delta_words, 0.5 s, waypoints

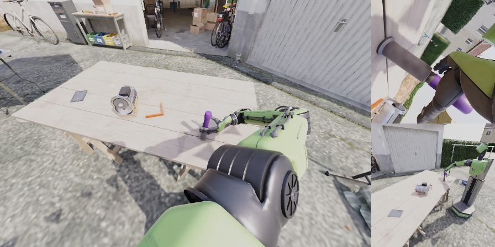R 111 542 461, -91 5 41, -40 10 -91, 96, tips 15 -13 123, 21 106 124, 4 107 125, -12 107 122. Base. Head -48 50. Camera 674, 0 77 64, 100 0 0

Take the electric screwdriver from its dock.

R left 38 down 3 away 24 cw 6i500500500m500500500 B500500500 E500500
